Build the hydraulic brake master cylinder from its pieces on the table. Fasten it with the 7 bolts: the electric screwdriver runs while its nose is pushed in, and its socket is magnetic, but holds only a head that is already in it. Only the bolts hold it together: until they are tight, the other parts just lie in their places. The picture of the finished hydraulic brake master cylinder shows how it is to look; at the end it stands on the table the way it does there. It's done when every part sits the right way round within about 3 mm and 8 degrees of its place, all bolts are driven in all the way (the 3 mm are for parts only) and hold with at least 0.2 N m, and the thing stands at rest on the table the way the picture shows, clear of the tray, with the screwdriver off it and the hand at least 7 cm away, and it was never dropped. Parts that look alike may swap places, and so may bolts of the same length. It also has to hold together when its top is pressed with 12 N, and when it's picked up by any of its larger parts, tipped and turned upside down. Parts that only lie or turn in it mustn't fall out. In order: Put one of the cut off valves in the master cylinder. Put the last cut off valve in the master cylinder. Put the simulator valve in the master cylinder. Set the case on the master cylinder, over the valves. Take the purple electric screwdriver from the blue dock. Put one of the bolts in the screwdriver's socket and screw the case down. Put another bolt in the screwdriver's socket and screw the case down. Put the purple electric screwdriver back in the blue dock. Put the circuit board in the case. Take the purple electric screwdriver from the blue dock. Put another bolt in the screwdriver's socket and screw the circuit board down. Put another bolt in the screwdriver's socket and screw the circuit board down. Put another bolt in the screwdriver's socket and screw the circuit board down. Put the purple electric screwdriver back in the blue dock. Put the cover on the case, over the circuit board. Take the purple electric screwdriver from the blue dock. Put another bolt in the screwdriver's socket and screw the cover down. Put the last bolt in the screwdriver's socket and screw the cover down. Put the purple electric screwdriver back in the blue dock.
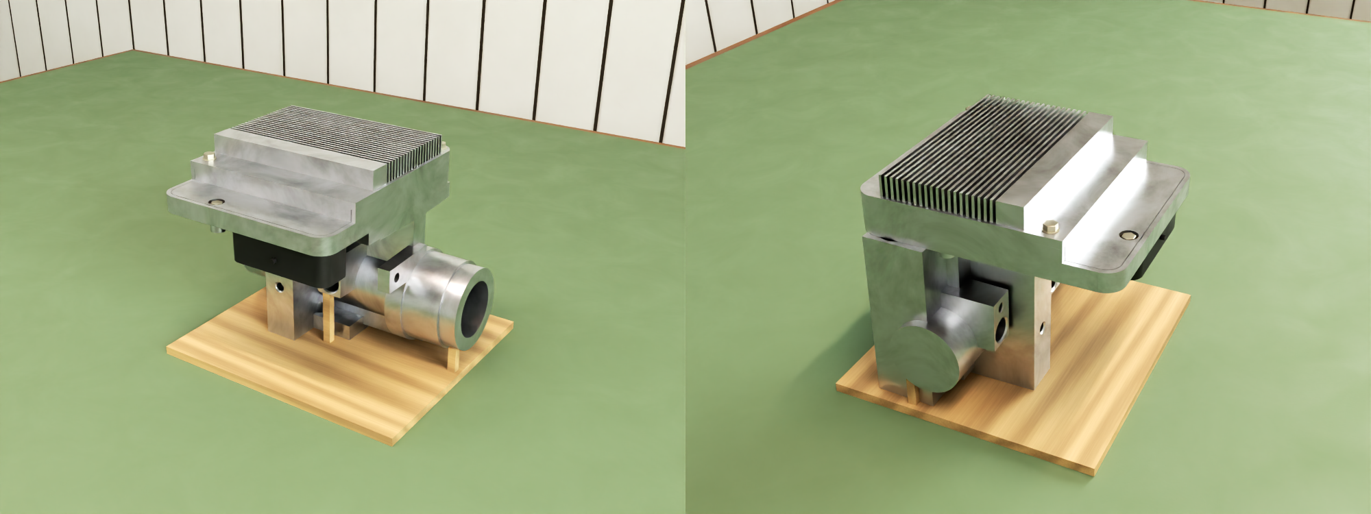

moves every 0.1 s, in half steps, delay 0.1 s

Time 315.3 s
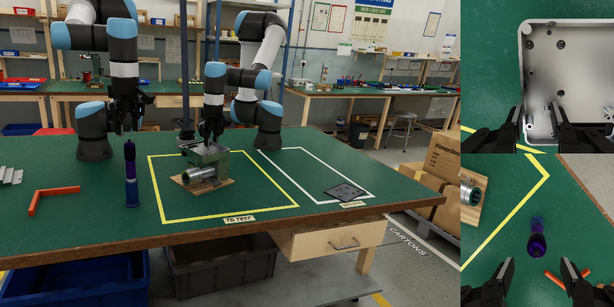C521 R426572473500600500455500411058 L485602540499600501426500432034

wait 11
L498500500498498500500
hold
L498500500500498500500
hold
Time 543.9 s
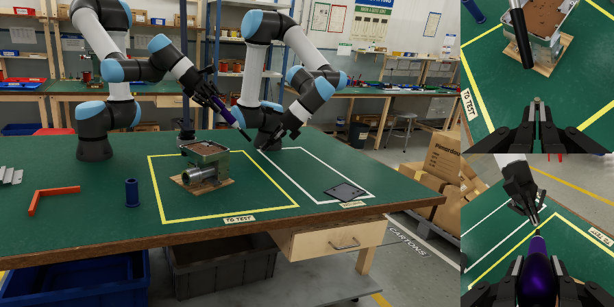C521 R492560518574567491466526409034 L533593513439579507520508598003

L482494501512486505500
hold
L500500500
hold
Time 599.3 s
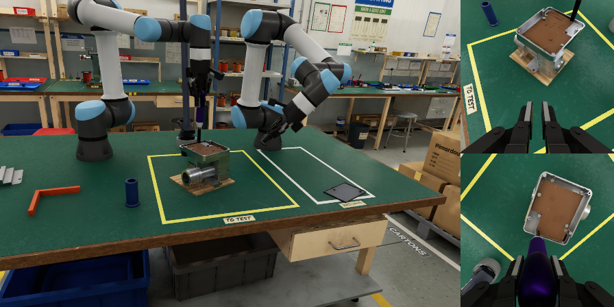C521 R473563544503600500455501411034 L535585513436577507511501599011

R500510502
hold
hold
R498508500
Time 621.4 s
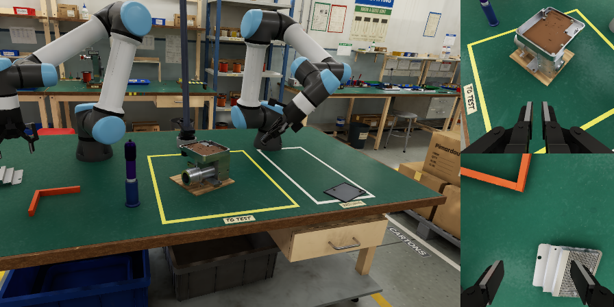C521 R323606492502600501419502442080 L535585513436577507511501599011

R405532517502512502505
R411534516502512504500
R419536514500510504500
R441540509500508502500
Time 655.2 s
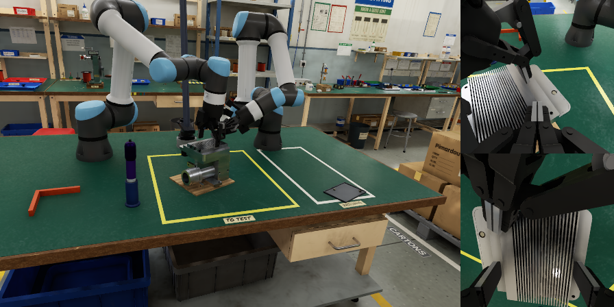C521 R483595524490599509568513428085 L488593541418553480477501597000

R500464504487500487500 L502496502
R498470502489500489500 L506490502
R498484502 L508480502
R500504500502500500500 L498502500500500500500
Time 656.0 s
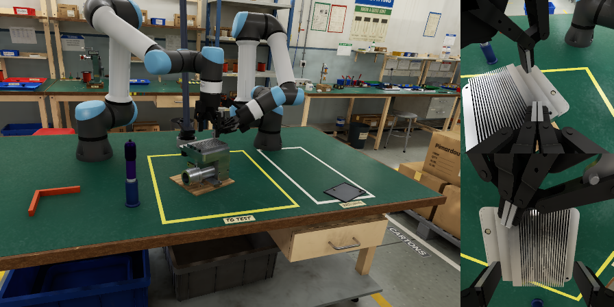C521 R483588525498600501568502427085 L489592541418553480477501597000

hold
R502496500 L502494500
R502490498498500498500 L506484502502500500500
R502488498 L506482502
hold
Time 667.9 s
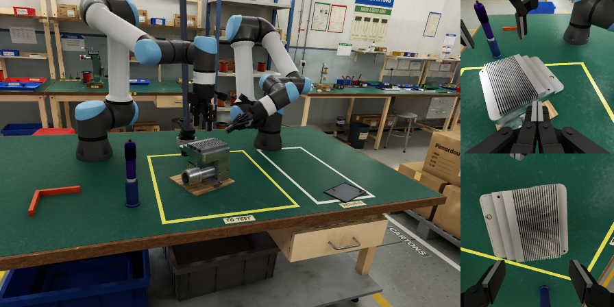C521 R476580518499600500556500417077 L504588543418554480475499597000

R429480434500544500500 L599522483531484484506
R431482434500544502496 L599528479533480484500
R431484436500542502500 L597530477533476482500
R431486436500542502496 L597530477533474482505
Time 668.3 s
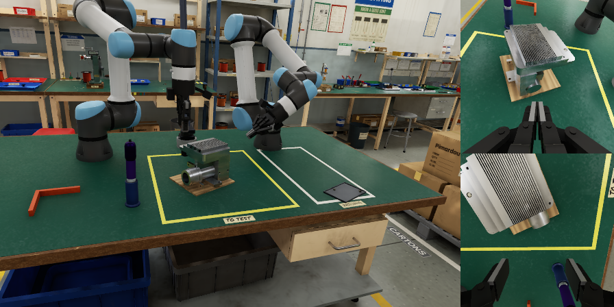C521 R460576504500600500527500404070 L526592541426565482462482591002

R429486436498544502500 L597530479531474482500
R429486438498542502497 L597528481529474481506
R429486438500542500500 L597528481529472479500
R431490438500544500496 L597526477527470479500
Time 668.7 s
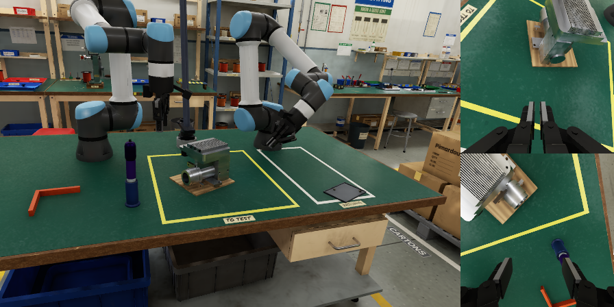C521 R445572490500600500495500400063 L547598536438577486443468576006

R433492439500542502500 L599526477525468479500
R435494441500540502500 L601526481523468479500
R450504455500530502500 L599526481521468479500
R469512470500518502500 L601526479521468479503
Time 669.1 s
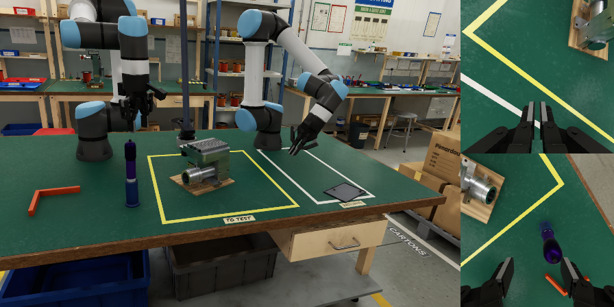C521 R430570477501600501463501407059 L568603532452587489424465554006

R487510487498508502500 L599526477519466479500
L601526475519464479500
L597526477517466479500
L599526475515466479500
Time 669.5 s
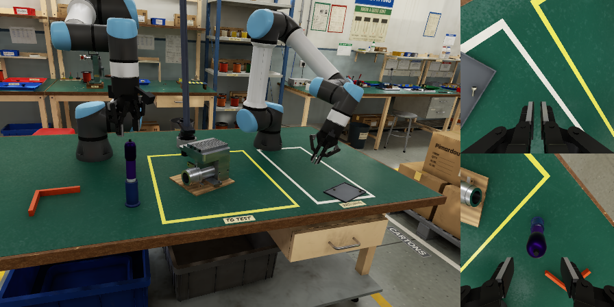C521 R426572473500600500455500411059 L590609527467594492409470528008

L597526475513466477500
L593524477511468479503
L589526478509468478500
L585526482507468478500
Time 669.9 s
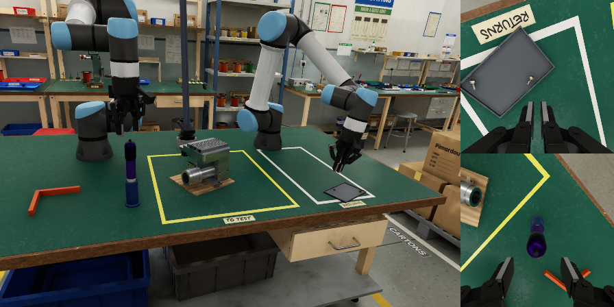C521 R426572473500600500455500411059 L611614522483598496402483501012

L581528484505470480500
L575530484505474482500
L553536489505482486500
L528540493500490492500
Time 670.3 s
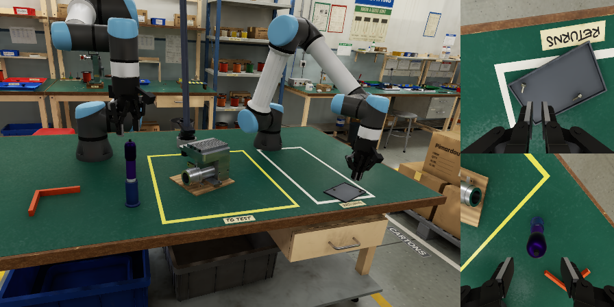C521 R426572473500600500455500411059 L629620519496600499402496479011

L510528497
L502512500500498496500
hold
hold
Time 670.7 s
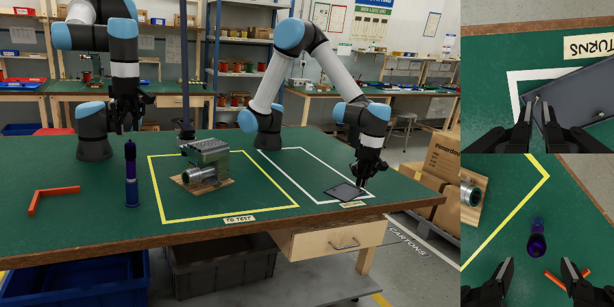C521 R426572473500600500455500411059 L632626518500600500403500474011

hold
hold
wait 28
R500510500500500500497
R500528500
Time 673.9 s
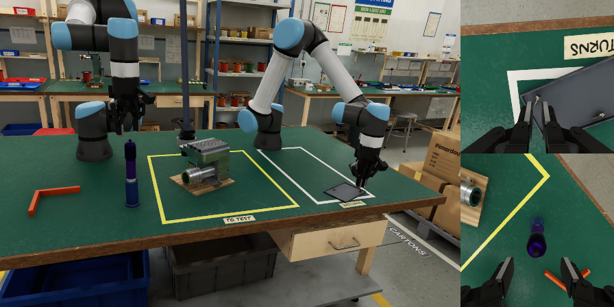C521 R426572473500600500455500411059 L632626518501600500403501474011

R502542500500500500504
R502548500
R502550500500500500497
R502552500
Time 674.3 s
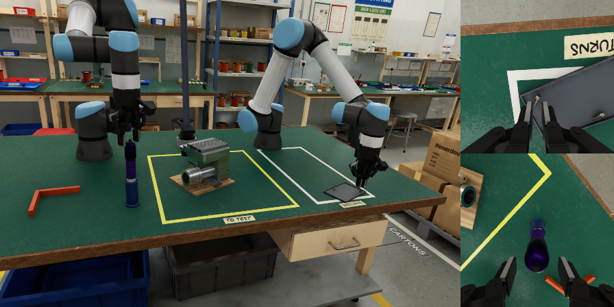C521 R426581473500600500455500411050 L632626518501600500403501474011

R502548500
R500544500
R500532500
R500516500
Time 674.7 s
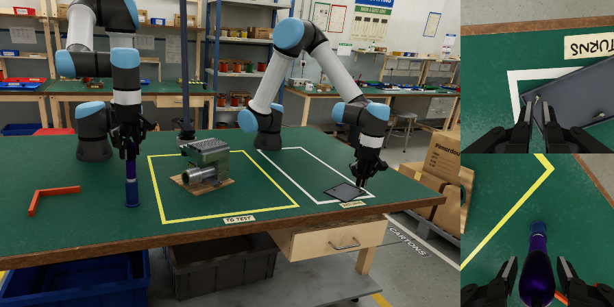C521 R426592473500600501455500411050 L632626518501600500403501474011

R500502500500500500503
R500500500500500500503
R500500500500500500496
hold
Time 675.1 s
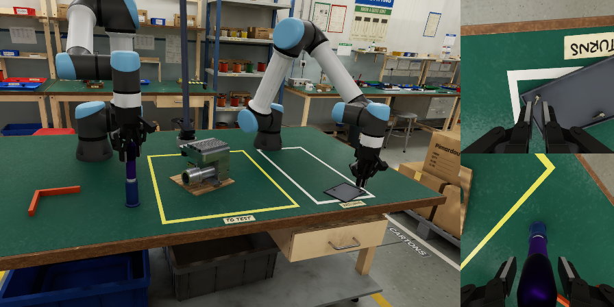C521 R427593473500600500455500411053 L632626518501600500403501474011

hold
hold
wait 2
R500500500500500500460
R500500500500500500460
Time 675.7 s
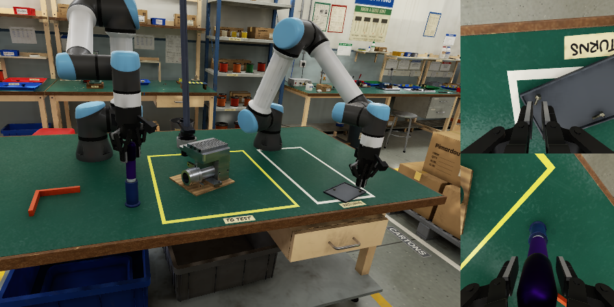C521 R427593473500600500455500411048 L632626518501600500403501474011

R500500500500500500460
hold
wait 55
L500502500500500500504
L500510500
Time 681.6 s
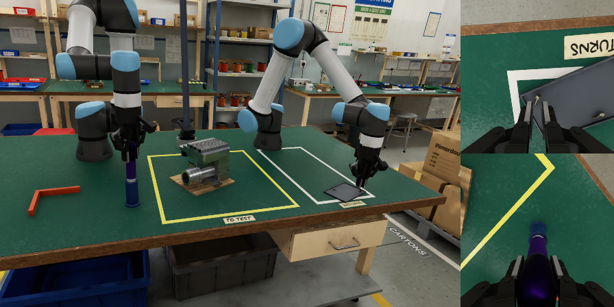C521 R427593473500600500455500411034 L632626518501600500403501474011

L498516500
L498512500
hold
hold
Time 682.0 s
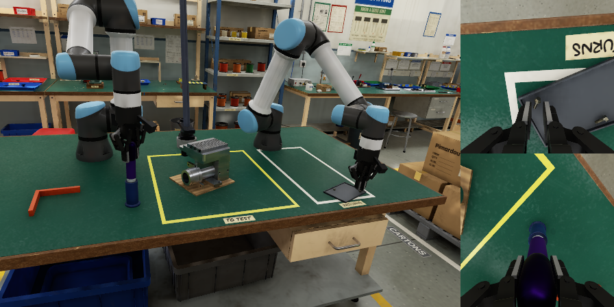C521 R427593473500600500455500411034 L632628518501600500403501474015

L500500500500500500503
L500500500500500500503
L500500500500500502497
hold
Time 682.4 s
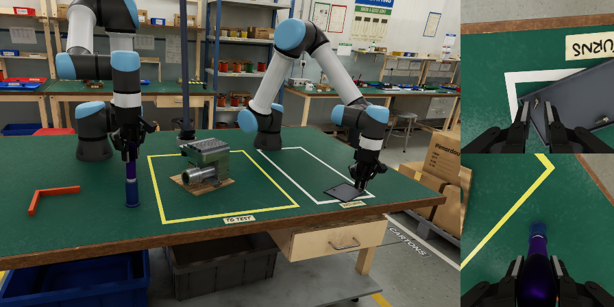C521 R427593473500600500455500411034 L632628518500600500403500474012

L500500500500500500500
hold
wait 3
L498500502
hold
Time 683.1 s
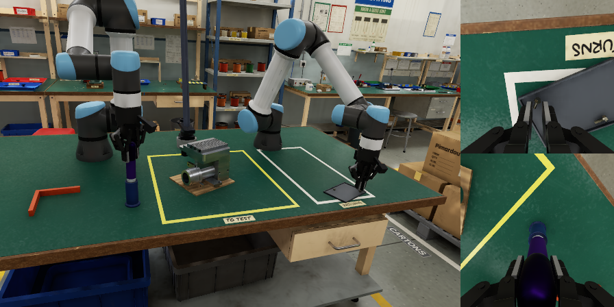C521 R427593473500600500455500411034 L632628518500600500403500474012

hold
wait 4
L500502500
L500506500
L498508500
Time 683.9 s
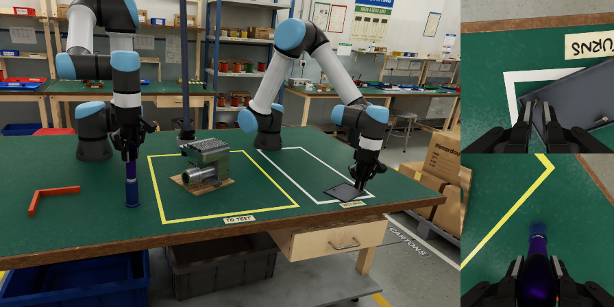C521 R427593473500600500455500411034 L632628518500600500403500474012

L498508500
L500506500
hold
hold
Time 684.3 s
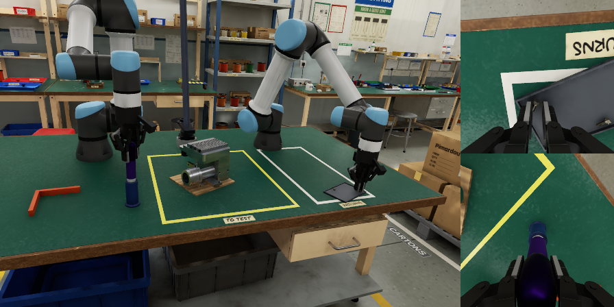C521 R427593473500600500455500411034 L632630518500600500403500474012

L500500500500500500496
hold
hold
L500500500500500500497
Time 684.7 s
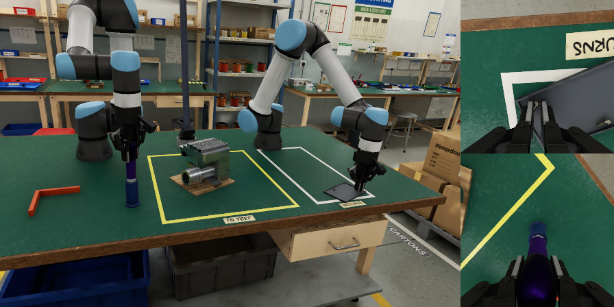C521 R427593473500600500455500411034 L632630518500600500403500474008

hold
hold
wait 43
L496498500
L490496499
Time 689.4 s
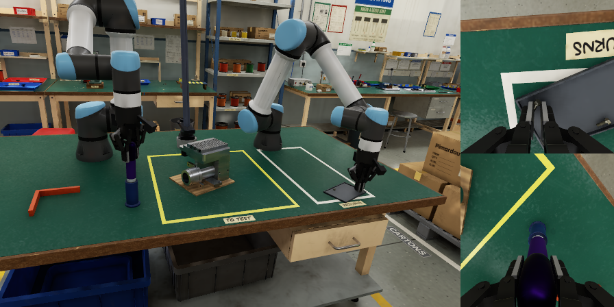C521 R427593473500600500455500411034 L631630518500600500403500474008

L486496501
L482498501
L484500499
L486504499500500500505
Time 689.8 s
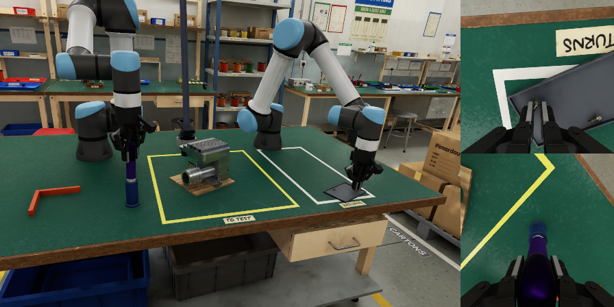C521 R427593473500600500455500411034 L628629518500600500403500474008

L492504502
L496502502
hold
hold
L502500500500508500500
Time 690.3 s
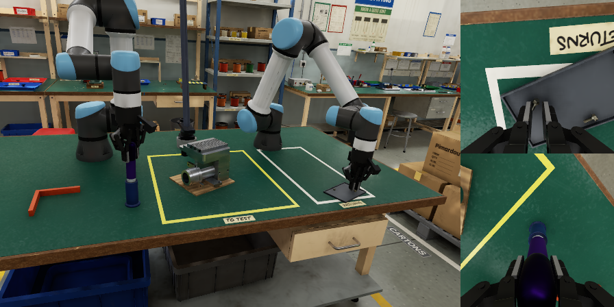C521 R427593473500600500455500411034 L627630518500600500403500474013

L502500502500520500500
L504500506500526500500
L504500506500528500500
L504500504500528500500
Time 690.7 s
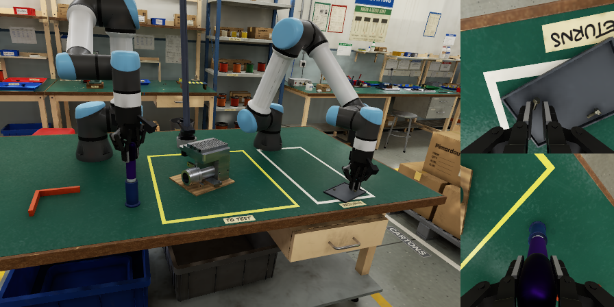C521 R427593473500600500455500411034 L627630519500600500401500486013

L504500504500526500500
L502500502500518500500
L500500500500508500500
L500500500
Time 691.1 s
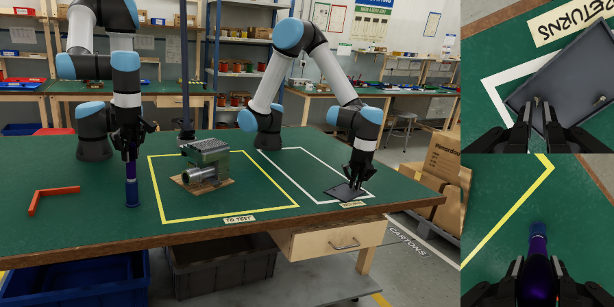C521 R427593473500600500455500411034 L628630520500600500400500505013

hold
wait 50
L500500500500500500503
L500502500500502500503
L502502500500504500494
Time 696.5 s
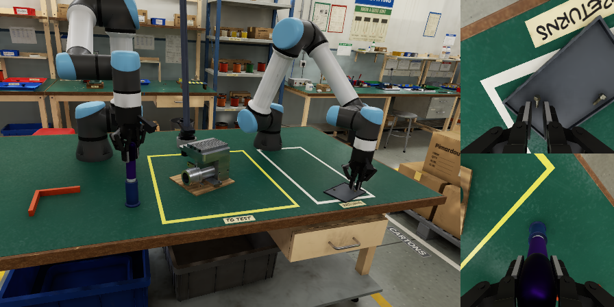C521 R427593473500600500455500411034 L628630520500600500400500506016

L502502500
hold
L500500498
L498500496
